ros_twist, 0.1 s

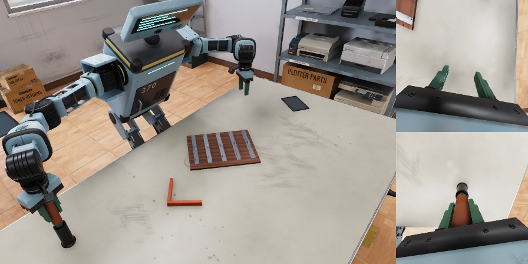R 446 -722 154, 0 1 -100, 25 -97 -1, 31. L 425 330 133, -1 0 -100, -86 51 1, 60. Base. Camera 1190 -808 851, -57 58 -59, 74 67 -5

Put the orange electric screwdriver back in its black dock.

right_twist: {linear: {x: 0.000, y: 0.000, z: 0.000}, angular: {x: 0.00, y: 0.00, z: 0.00}}
right_gripper: {position: 0.000}
left_twist: {linear: {x: 0.000, y: 0.000, z: 0.000}, angular: {x: 0.00, y: 0.00, z: 0.00}}
left_gripper: {position: 0.059}
cmd_vel: {linear: {x: 0.000, y: 0.000}, angular: {z: 0.00}}
